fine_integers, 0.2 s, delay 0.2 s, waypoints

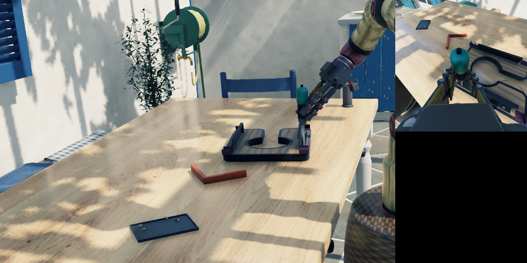R 375 -457 147, 57 48 -67, 64 -77 0, 30. Base. Camera 21 1320 591, 36 -89 -26, -93 -36 -8
37539,-45677,14657,-24841,-8978,-11065,2972,0,0,0

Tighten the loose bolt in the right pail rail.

37507,-45599,14104,-24885,-8948,-10908,0,-18,6,1
